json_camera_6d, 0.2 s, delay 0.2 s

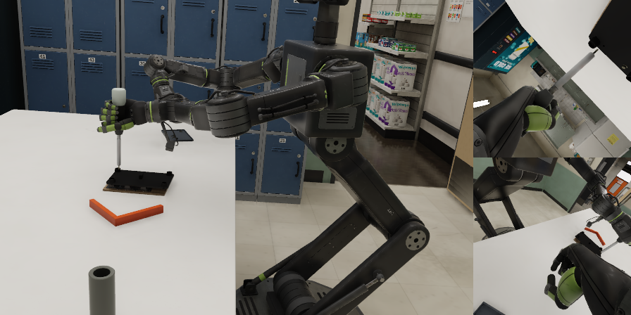R -215 -119 1632, 11 93 35, 40 29 -87, 0, tips 18 36 106, 19 58 108, 6 44 74, -10 40 66, -22 39 60. L -375 -91 1240, -74 20 -64, 67 12 -74, 0, tips 35 -65 102, 20 -37 69, 6 -36 69, -9 -31 66, -21 -29 65. Base. Camera 507, 7 -95 -31
{"right": {"position": [-0.215, -0.119, 1.632], "rotation": [0.911, -0.236, 0.339, 0.399, 0.285, -0.872], "gripper": 0.000, "thumb": [0.018, 0.036, 0.106], "index": [0.019, 0.058, 0.108], "middle": [0.006, 0.044, 0.074], "ring": [-0.010, 0.040, 0.066], "little": [-0.022, 0.039, 0.060]}, "left": {"position": [-0.375, -0.091, 1.240], "rotation": [0.072, 0.971, 0.227, 0.666, 0.123, -0.736], "gripper": 0.000, "thumb": [0.035, -0.065, 0.102], "index": [0.020, -0.037, 0.069], "middle": [0.006, -0.036, 0.069], "ring": [-0.009, -0.031, 0.066], "little": [-0.021, -0.029, 0.065]}, "base": [0.000, 0.000, 0.000]}

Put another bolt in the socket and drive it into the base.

{"right": {"position": [-0.219, -0.113, 1.668], "rotation": [0.671, -0.353, 0.652, 0.737, 0.227, -0.636], "gripper": 0.000, "thumb": [0.018, 0.036, 0.106], "index": [0.019, 0.058, 0.108], "middle": [0.006, 0.043, 0.074], "ring": [-0.010, 0.040, 0.066], "little": [-0.021, 0.039, 0.060]}, "left": {"position": [-0.375, -0.091, 1.240], "rotation": [0.078, 0.970, 0.232, 0.665, 0.123, -0.737], "gripper": 0.000, "thumb": [0.033, -0.069, 0.099], "index": [0.022, -0.046, 0.056], "middle": [0.005, -0.043, 0.057], "ring": [-0.010, -0.042, 0.050], "little": [-0.023, -0.040, 0.047]}, "base": [0.000, 0.000, 0.000]}
